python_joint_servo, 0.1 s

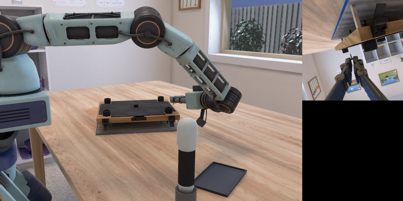R joints 28 82 19 57 50 88 46, 610 73 103, -4 98 -19, -100 -3 2, 6. Torso joints 345. Base. Camera -43 -867 375, 48 84 -24, 87 -50 -1
arm.servo_j([0.490, 1.424, 0.329, 0.991, 0.876, 1.536, 0.806])
arm.gripper.move(0.006)
torso.move(0.345)
base.move(0.000, 0.000, 0.000)

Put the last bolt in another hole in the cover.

arm.servo_j([0.488, 1.456, 0.338, 0.979, 0.883, 1.532, 0.785])
arm.gripper.move(0.000)
